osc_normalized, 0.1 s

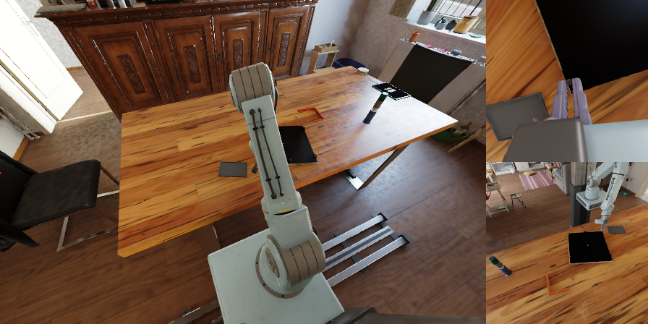R 536 -162 53, 41 -25 -88, -50 -87 2, 8. Base. Camera 11 155 736, 59 -25 -77, -39 -92 0

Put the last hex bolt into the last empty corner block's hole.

[0.000, 0.000, -0.016, 0.000, 0.000, 0.000, 1.00, 0.000, 0.000, 0.000]
